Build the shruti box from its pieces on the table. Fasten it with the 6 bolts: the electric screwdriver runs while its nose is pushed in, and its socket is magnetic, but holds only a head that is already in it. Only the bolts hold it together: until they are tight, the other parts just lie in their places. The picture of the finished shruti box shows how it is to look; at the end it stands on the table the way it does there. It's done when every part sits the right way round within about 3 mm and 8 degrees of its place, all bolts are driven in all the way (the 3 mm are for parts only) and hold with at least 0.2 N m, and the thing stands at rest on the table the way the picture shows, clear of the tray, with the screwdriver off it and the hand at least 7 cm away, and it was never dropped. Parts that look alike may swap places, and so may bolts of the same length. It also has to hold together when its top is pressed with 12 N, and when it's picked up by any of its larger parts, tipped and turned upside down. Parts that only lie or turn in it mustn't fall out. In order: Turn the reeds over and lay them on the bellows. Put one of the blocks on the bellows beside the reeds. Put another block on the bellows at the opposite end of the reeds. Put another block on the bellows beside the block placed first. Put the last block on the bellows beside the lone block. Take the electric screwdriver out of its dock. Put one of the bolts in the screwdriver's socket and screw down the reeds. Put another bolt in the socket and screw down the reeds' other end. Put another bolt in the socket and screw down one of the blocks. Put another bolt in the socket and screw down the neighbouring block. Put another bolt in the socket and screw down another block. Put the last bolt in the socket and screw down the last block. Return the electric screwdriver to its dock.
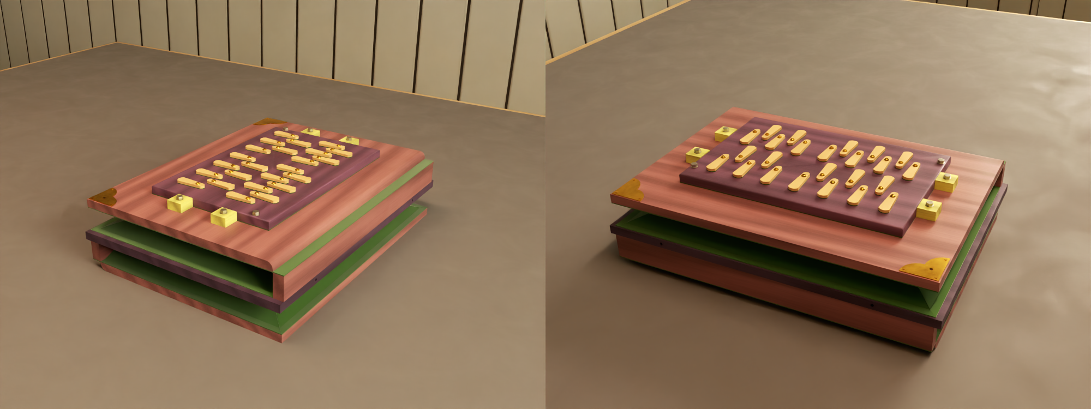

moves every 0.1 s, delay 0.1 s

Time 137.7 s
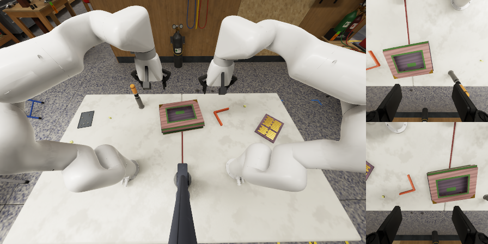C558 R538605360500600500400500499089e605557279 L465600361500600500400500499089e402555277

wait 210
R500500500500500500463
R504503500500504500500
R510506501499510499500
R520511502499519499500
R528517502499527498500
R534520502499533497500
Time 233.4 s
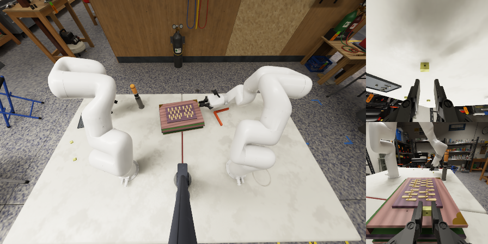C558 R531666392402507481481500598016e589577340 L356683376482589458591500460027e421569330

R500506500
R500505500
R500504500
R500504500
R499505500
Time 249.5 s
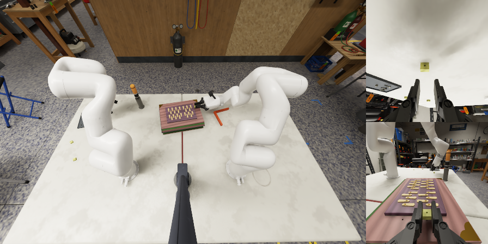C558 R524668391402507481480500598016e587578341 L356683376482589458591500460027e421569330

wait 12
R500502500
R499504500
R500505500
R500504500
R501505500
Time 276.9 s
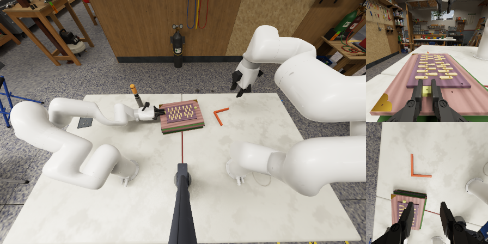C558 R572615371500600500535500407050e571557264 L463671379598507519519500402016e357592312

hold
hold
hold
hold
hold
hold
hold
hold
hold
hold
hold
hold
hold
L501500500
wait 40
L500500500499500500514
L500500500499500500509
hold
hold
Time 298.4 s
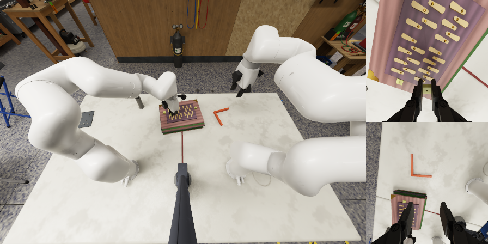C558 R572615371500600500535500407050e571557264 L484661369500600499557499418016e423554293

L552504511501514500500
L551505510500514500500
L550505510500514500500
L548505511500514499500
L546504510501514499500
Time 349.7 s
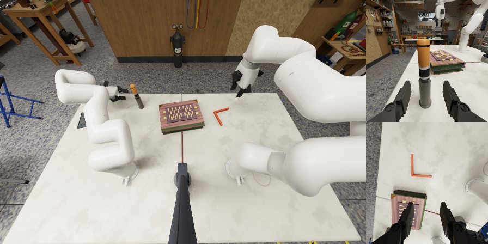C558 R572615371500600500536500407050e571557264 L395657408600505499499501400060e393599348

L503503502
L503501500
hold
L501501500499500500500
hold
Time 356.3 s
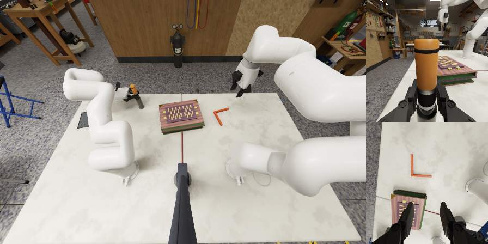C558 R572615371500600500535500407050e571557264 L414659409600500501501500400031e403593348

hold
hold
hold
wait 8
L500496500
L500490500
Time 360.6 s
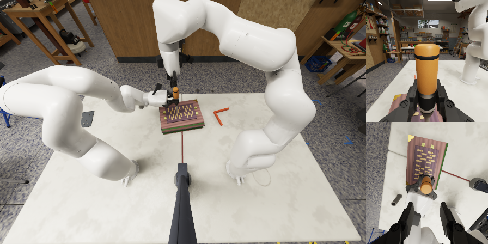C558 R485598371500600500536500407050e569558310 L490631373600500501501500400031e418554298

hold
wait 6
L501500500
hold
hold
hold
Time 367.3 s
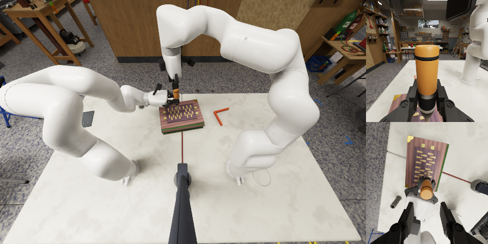C558 R488603372500600500536500407050e570557307 L491631373600500501501500400031e419554298

R505527503
R501525499
R500524499
R501520500
R501514500
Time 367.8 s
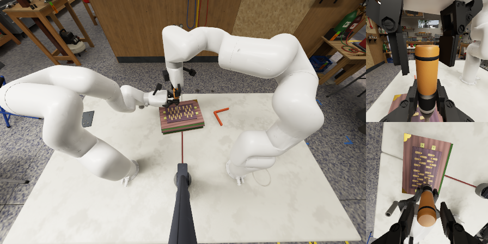C558 R490617372500600500536500407050e571556304 L491631373600500501501500400031e419554298

R500507500
R500506500
hold
R500501500
R500500500500500500460
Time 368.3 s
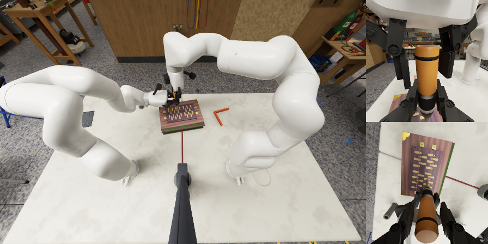C558 R490621373499600500536500407050e571556303 L491631373600500501501500400031e419554298

R500500500500500500460
R500500500500500500460
R500500500500500500460
R500500500500500500467
hold
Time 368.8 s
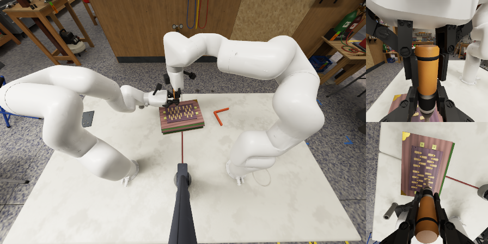C558 R490621373500600500536500407031e571556303 L491631373600500501501500400031e419554298

hold
hold
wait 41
L500500500500500500519
hold
hold
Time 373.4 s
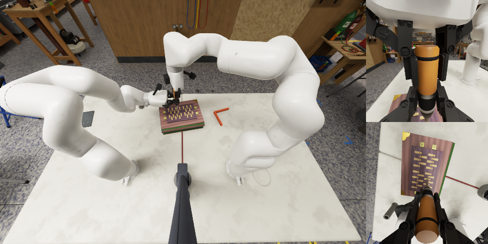C558 R490621373499600500536500407031e571556303 L491631373600500501501500400031e419554298

hold
R499498500
hold
L499500500
L494500500
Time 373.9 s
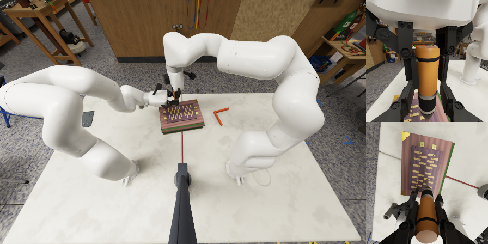C558 R490621373500600500536500407031e571556304 L491631373600500501501500400050e419554298

L487500500
L479500500
L474500500500500500462
L469500500498500501500
L467500500495500503500
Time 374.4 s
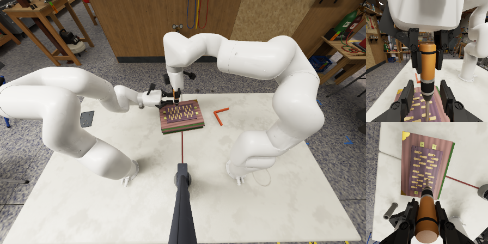C558 R490621373499600500536500407031e571556303 L481631373600500502502499400047e417554297

R501497500500497500500 L461502500488499507500
R502494500500492500500 L455505500480499512500
R503488501500484500500 L451505501476498514500
R504482502500476500500 L450505501475497515500
R505478503500470500500 L449505501475495515500
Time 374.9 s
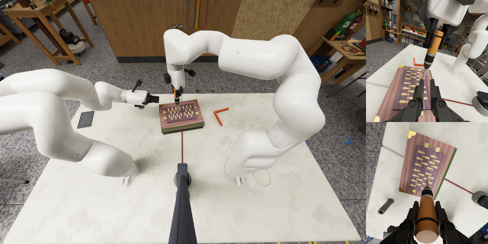C558 R491618373500600500552500414031e572556303 L457633373598519502508469405012e411554291

R506478502500467500500 L448505501475493516500
R507478501500466500500 L448505501475492516500e493500491
R507476502500465500500 L448505502476490516500
R506476502500465500500 L448506502477489516500
R506477502500466499500e503502508 L449507502477488516500
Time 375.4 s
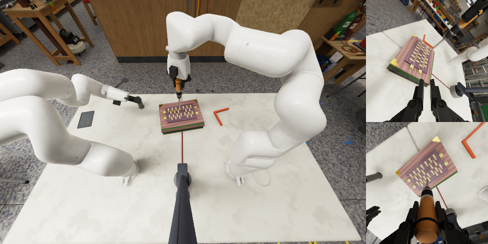C558 R494605374499600500592501462031e572555302 L429636373589546502534436431012e408554286

R506478502500468499500 L448508502478486516500
R506480503499470500500 L449509501479486515500
R504485502499476500500 L448510502481485515500
R503490502500484500500 L449512502481483515500
R500494499500492500500 L448513502482482516500
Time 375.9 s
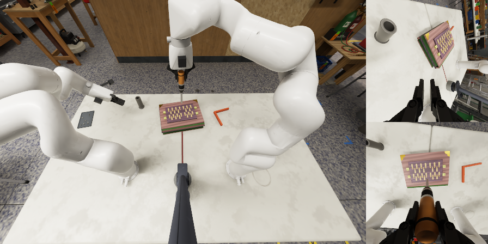C558 R497596375500600499599500514031e573556306 L401641373572569501567431473012e408554289

L450515501483481516500
L451516501485481515500
R501499501500500500500 L450517501486480515500
L451517501488479515500
L450518501489478516500
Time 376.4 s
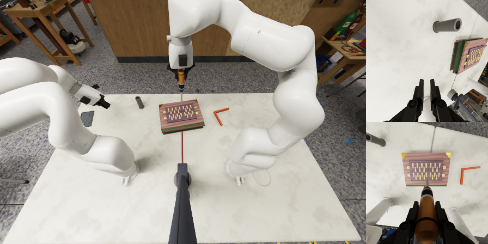C558 R497595375500600500598500519031e573556306 L374649374550586501585451520012e408555298

L451518500490479515500
L451519501491478515500
L450519501492477515500
L450518502494477515500e502509526
L452518502495477515500
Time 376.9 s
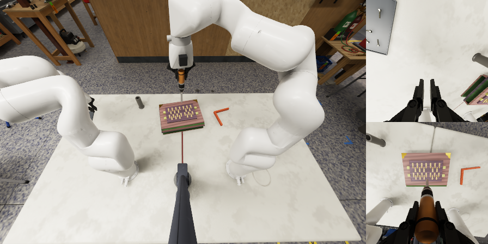C558 R497595375500600500598500519031e573556306 L347659374525597500577480561012e407558309

L453519502497477515500
L458517501498479513500
L467513501499483511500
L479509502500490508500
L489507500500495504500
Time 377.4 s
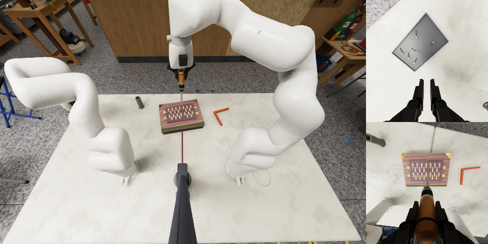C558 R497595375500600500598500519031e573556306 L325667374503600500551499586012e407564322

L496505501
L500504501
hold
L500501500
hold
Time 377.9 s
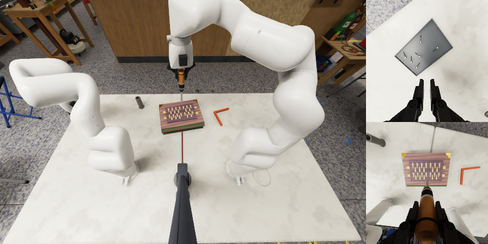C558 R497595375500600500598500519031e573556306 L323669374501600500549500587012e407566324

hold
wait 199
L499502500500503500500
L498504501500508500500
L495508502500517500500
L493511504501526500500
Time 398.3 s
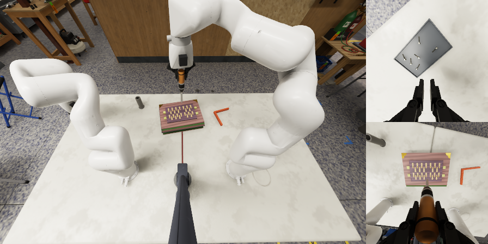C558 R497595375500600500598500519031e573556306 L322671374501600500556500583012e406566325

L491514504500532500500
L490514505500535500500
L491514505500532500500
L491511503501526500500
L495508503501518500500
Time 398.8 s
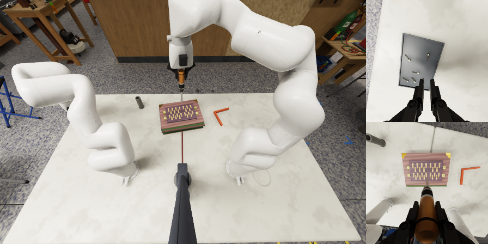C558 R497595375500600500598500519031e573556306 L317678377501600499592500538012e400570328

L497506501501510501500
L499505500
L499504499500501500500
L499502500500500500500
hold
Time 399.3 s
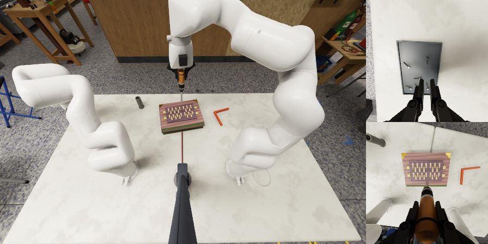C558 R497595375500600500598500519031e573556306 L316681377500600500597500525012e397571329

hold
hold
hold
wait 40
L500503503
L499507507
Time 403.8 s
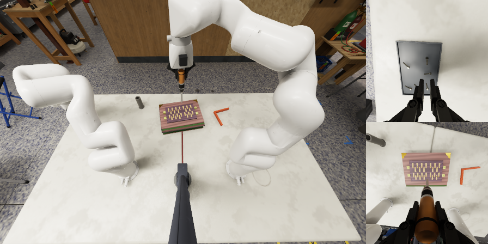C558 R497595375500600500598500519031e573556306 L316681377500600500597500525012e397571329

L498511511
L496513512e496513513
L497512511
L498511507
L498507504
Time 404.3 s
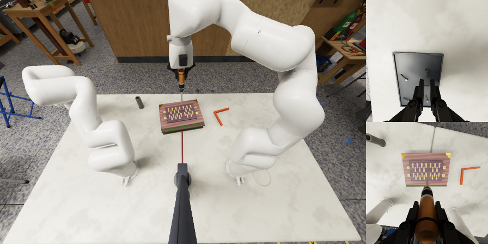C558 R497595375500600500598500519031e573556306 L315687382501600500597499525012e396576334

L500505501
L501503500
hold
hold
hold
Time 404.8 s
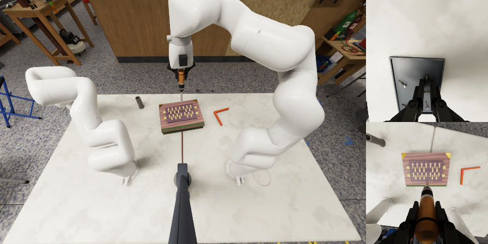C558 R497595375500600500598500519031e573556306 L315689383500600500597500525012e395578335

hold
L500500501
L500502500
L500503500
L500504500
L500503501
L500503500
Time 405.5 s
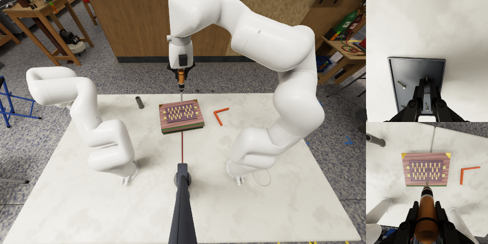C558 R497595375500600500598500519031e573556306 L315690383500600500597500525012e394578335

hold
L500500500
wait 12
L500501499
hold
hold
L500501500500500500494
L500501500500500500494
L500501500500500500494
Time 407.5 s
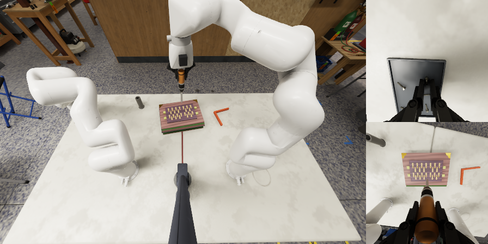C558 R497595375500600500598500519031e573556306 L315690383500600500597500525011e394578335

L500501500500500500495
L500498500
hold
L500501501
hold
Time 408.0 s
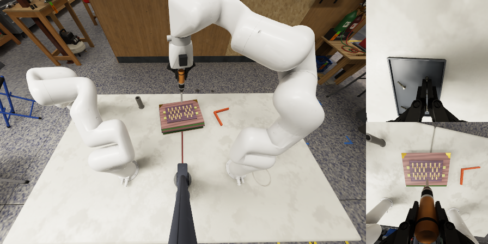C558 R497595375500600500598500519031e573556306 L315690383500600500597500525002e394578335

hold
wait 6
L500496499
L500489499
L502477500500501499500
L506466500500503498500
